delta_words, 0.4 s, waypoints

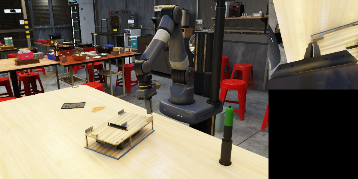R 64 465 1154, 14 99 -9, -56 0 -83, 6. Base. Camera 1332, -1 29 96, 100 3 0

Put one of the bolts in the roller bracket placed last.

R down 9 close 6 B500500500
